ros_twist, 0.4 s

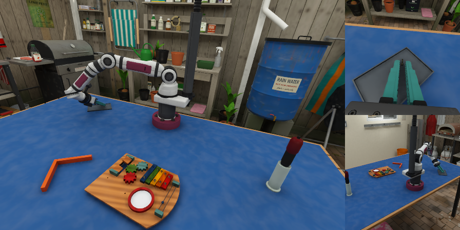R 4 -470 23, -82 0 -57, 1 100 -1, 11. Camera 786 292 485, -85 -28 -46, -34 94 7

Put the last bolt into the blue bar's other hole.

twist: {linear: {x: -0.019, y: 0.000, z: -0.015}, angular: {x: 0.00, y: 0.00, z: -0.01}}
gripper: {position: 0.011}
